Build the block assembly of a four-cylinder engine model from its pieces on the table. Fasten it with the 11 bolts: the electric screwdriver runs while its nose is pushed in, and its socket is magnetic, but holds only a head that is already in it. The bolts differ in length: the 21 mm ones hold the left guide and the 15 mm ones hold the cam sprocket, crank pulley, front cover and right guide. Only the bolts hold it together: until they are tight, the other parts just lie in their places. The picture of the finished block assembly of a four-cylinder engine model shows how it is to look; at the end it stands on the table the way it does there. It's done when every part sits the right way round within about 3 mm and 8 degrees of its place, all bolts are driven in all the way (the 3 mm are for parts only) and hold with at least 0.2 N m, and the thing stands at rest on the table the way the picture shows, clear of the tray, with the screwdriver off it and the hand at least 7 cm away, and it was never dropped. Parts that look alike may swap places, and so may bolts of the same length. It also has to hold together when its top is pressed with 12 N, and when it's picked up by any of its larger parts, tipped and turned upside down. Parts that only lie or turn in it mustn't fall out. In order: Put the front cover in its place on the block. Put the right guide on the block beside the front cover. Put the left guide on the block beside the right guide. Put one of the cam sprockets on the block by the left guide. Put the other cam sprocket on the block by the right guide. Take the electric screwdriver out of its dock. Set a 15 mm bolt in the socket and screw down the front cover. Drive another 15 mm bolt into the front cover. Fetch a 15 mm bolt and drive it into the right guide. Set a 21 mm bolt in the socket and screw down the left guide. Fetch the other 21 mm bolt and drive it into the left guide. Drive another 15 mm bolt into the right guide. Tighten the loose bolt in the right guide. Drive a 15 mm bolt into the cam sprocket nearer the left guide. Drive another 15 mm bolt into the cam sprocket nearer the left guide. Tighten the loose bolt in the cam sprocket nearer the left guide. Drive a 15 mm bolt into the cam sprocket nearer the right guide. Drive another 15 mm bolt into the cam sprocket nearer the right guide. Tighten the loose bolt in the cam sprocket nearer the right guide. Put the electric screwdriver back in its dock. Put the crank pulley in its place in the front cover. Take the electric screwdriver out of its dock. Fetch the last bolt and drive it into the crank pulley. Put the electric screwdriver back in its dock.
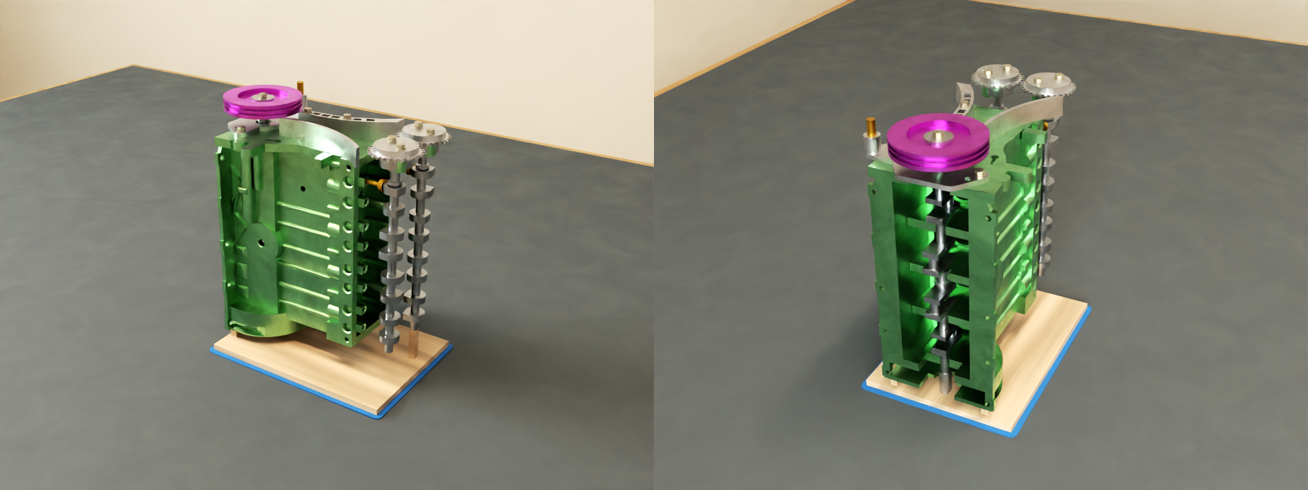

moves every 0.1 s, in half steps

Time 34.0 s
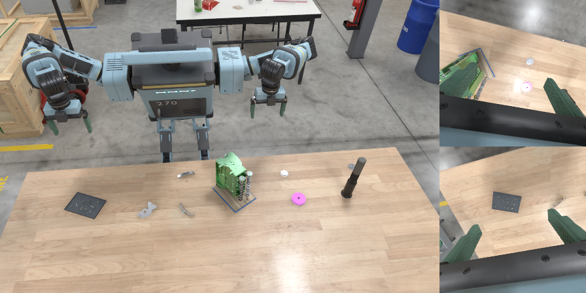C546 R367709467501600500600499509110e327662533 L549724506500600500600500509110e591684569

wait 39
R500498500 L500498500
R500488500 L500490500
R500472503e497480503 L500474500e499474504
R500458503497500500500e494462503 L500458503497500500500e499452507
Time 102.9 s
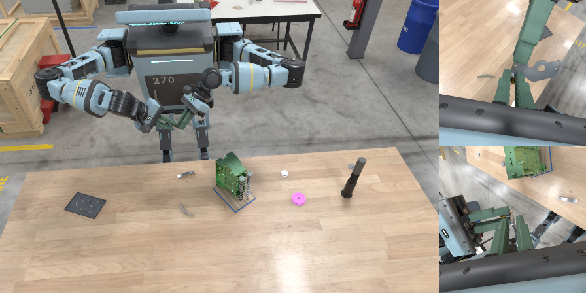C546 R457707474567569528443571458013e351672492 L462711475444571458446507584009e568678515

R460470487 L503502500
R444470487 L507504501503496500500
R429478486e457494526 L520510502508488497500
R419488488 L537520504517478494500
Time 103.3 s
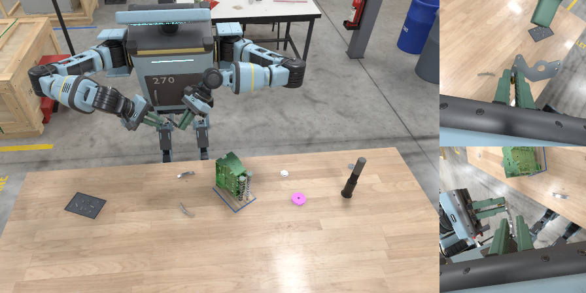C546 R447701471567569527443571458013e344671497 L464712475445572458444506583009e569678516

R410496491 L558530505525466491500e513492515
R408496494 L577538506531454487500
R413498493 L589546506536448484500
R426502492501500501500 L592550509539446484500
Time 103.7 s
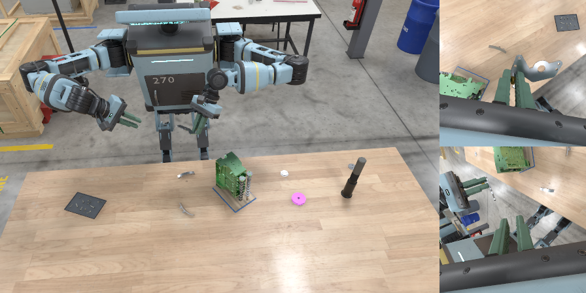C546 R425700468567569527444571458013e332673505 L480720477466586461420495560009e573677520

R445500492 L597548510540444486500e518496519
R462500497 L595548515540444486500
R480500501 L594546516539444484500
L591546516539446484500
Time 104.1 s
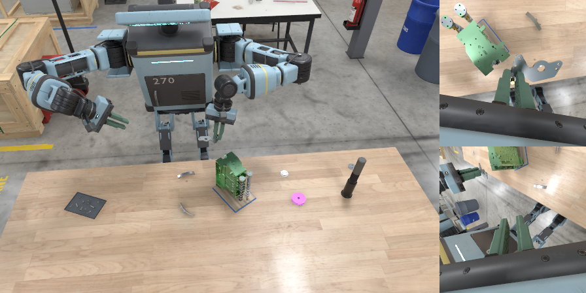C546 R416699468567569527443571458013e328675508 L501731480488597479402492519009e577678524

L577548514535452486500
L560550512528462488500
R499500499 L540546507519474491500
L523542505510486495500e501510501
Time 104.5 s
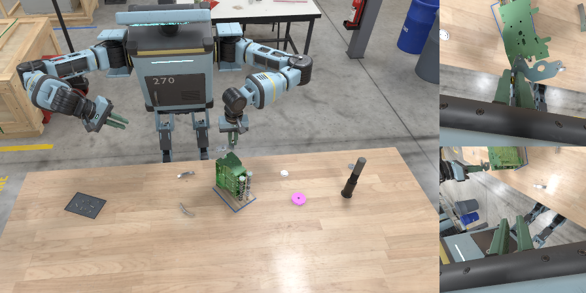C546 R416700467567569528443571458013e328675508 L514741482500600499401500489009e578682525

L509532502504494498500
L503522500
L500514500
hold
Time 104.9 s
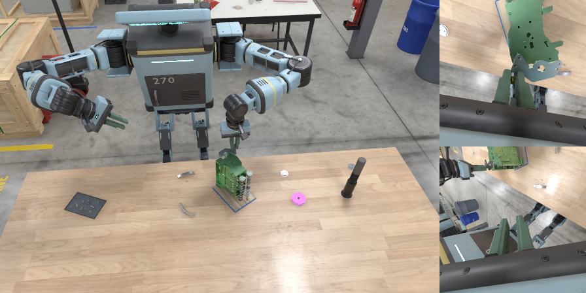C546 R416699467567569527443571458013e328675508 L515746483501600501401501486009e578683525

hold
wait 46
L500502500
L501508501
L503514503
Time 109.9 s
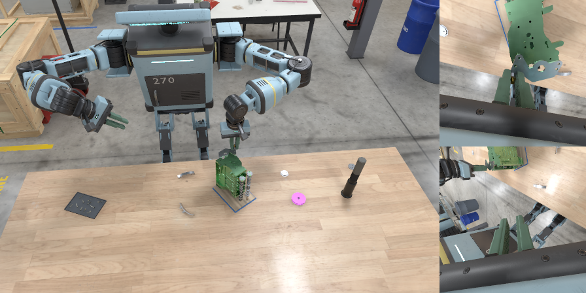C546 R416699467567569527443571458013e328675508 L515747483501600501401501487009e578683525

L503518503500502500500
L501520501
L500518503
L500516503
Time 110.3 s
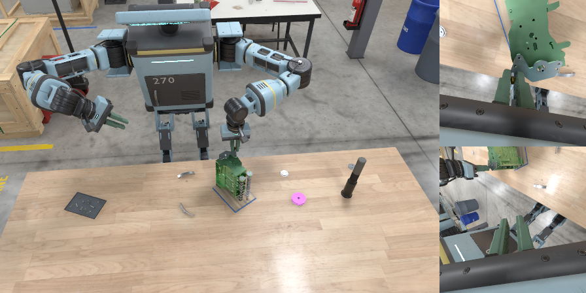C546 R416699467567569528443571458013e328675508 L516751483501600501401501487009e579685526

L500514500
L501510499
L500506500
hold
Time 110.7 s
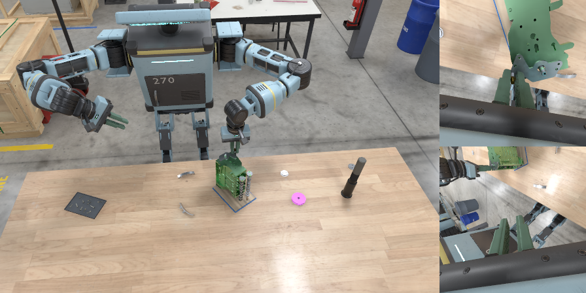C546 R416699467567569527443571458013e328675508 L516753483500600501401501487009e579686526

L501504501
hold
hold
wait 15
L501500501501500499515
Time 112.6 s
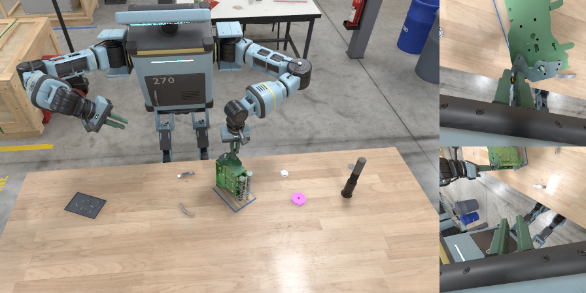C546 R416699467567569528443571458013e328675508 L516754483500600501401500487009e579687526

L501500501501500499508
hold
hold
hold
hold
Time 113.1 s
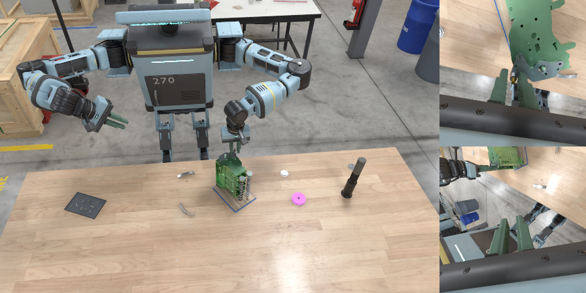C546 R416699467567569527443571458013e328675508 L516754483501600501401501487017e579686526

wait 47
L500496500
L500492500
L500480500
L497468500
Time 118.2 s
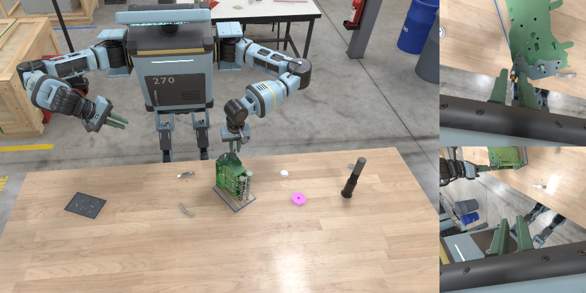C546 R416699467567569528443571458013e328675508 L516752483501600501401501487017e579686526

L497458500
L499456501
L500464500
L500476500
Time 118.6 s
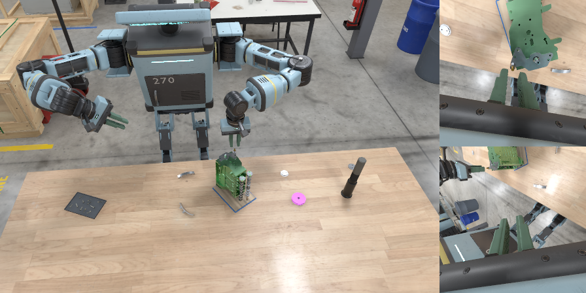C546 R416699467567569527443571458013e328675508 L516743483501600501401501487017e579682526

L500488500e500488503
hold
L500500500
hold
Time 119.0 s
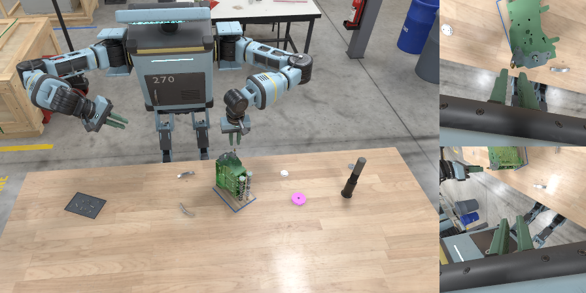C546 R416700467567569528443571458013e328674508 L516741484501600501401501487017e579681526

hold
B500501500
B500504500
B500509500
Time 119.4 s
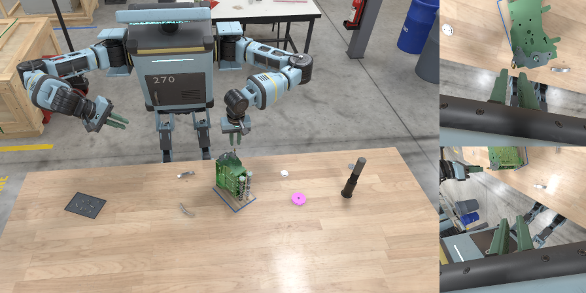C546 R417700467567569528443571458013e329674508 L516741484501600501401501487017e579681526

L503500500 B500514500
R504500501 B500519500
B500523500
B500527500
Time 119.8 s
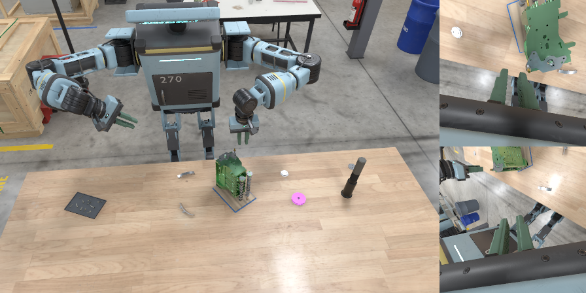C546 R426700468567569527443571458013e336674509 L525741484501600501401501487017e587681527

B500531500
B500534500
B500535500
B500536500
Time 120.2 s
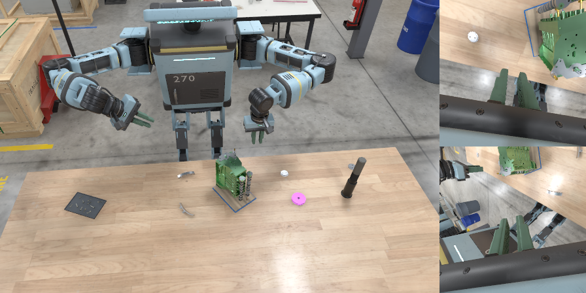C546 R441699470567569527443571458013e351674510 L540741486501600501401501487017e601681528

B500537500
B500537500
B500536500
B500534500
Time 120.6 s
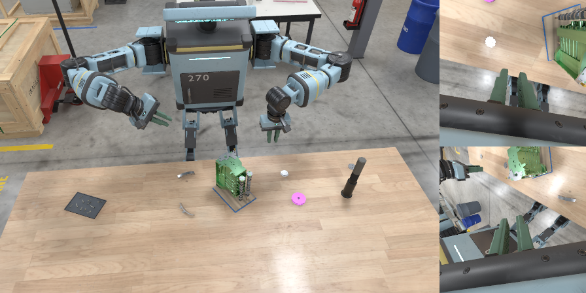C546 R455700471567569528443571458013e366674512 L554741487501600501401501487017e617681530

B500531500
B500527500
B500524500
B500520500
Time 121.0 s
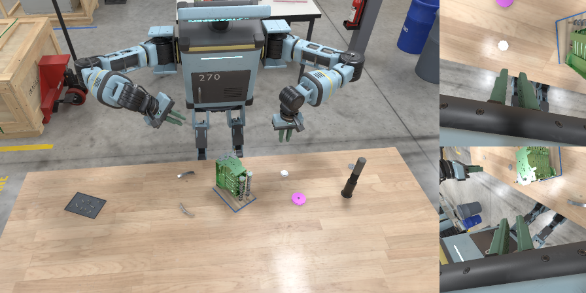C546 R468699472567569528443571458013e379674513 L568741488501600501401501487017e629681531

B500515500
B500510500
hold
hold
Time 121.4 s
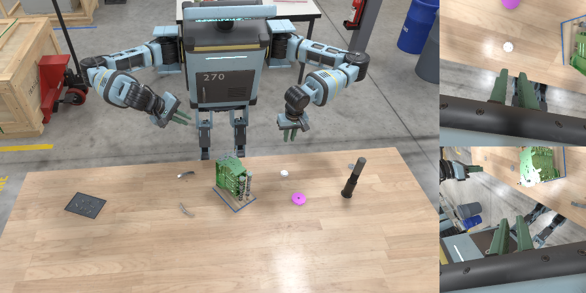C546 R472699472567569528443571458013e383674513 L571741488501600501401501487017e634681531

hold
hold
hold
hold
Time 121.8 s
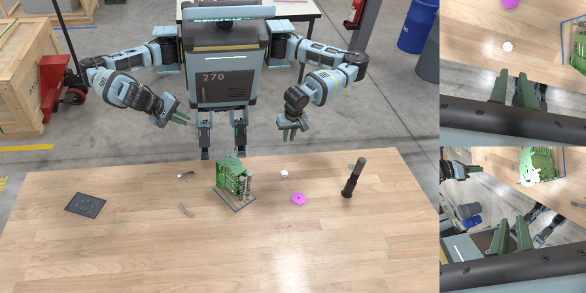C546 R471699472567569527443571458013e383674513 L571741488501600501401501487017e634681531

hold
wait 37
R500502500500498500540
R498512496496492502540
R500526492492484503540
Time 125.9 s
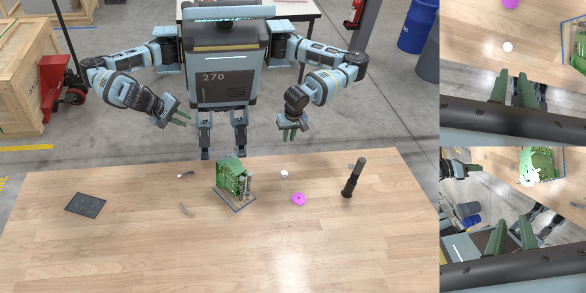C546 R471700472566570528444570456029e384674513 L571741488501600501401501487017e634681531

R498548485483468503531
R498570479476454505500
R496590472471444508500
R495600470468438508500
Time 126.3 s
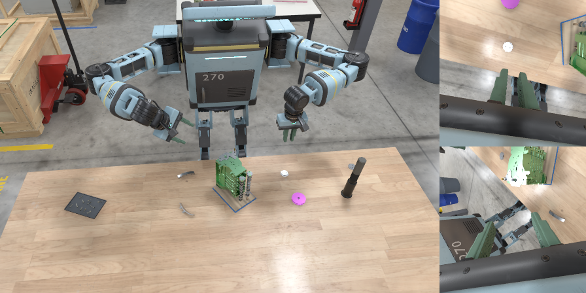C546 R471715467553577535460559430060e391679506 L571741488501600501401501487017e634681531

R493602469468434508500e548522463
R492602465466434510500
R491600462465434508500
R491596462465434508500
